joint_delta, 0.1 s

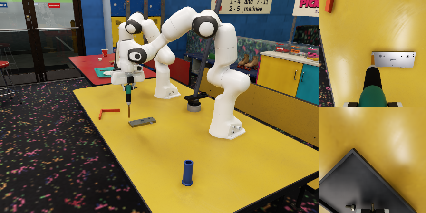R joints -2 29 -46 154 78 21 -9, 214 -677 22, 0 0 -100, -94 35 0, 6. L joints -10 15 51 120 -15 51 -41, 503 2 240, 1 0 -100, -100 1 -1, 34. Camera 1015 1326 711, -45 -81 -39, -88 48 1

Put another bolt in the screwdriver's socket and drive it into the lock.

R495505507498510501494499 L499499501500501501499466
